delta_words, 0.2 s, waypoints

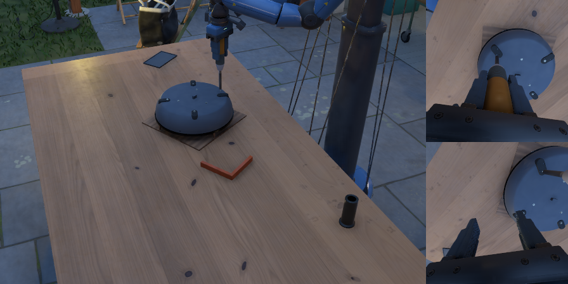R 5 832 1822, -5 100 -2, -20 -3 -98, 63. L 18 823 1680, 1 100 0, -66 0 -75, 34. Base. Camera 1855, -1 59 81, 100 1 0

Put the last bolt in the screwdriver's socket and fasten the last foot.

R left 1 up 1 away 1 tipaway 0 close 3 L right 1 close 12 B500499500
